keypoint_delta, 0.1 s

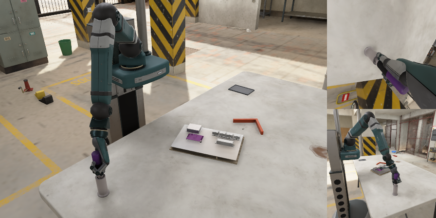R -311 679 778, -66 51 -55, 72 65 -26, 0, tips 72 92 78, 22 53 86, 5 44 73. Base. Camera 815, -2 48 88, 100 4 0

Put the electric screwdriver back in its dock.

R501504500500501500500501500t492504501i500498496m500501495 B500500500
